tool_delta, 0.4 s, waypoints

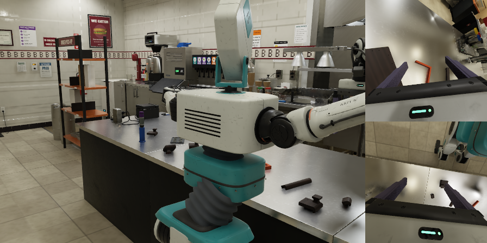R 544 231 933, 0 100 0, -64 0 77, 128. L 350 388 1721, 75 66 -10, 51 -66 -55, 128. Base. Camera 588, 0 20 98, 100 0 0

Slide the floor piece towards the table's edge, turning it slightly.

R500500500500500500500 L466403460546472501500 B500500500
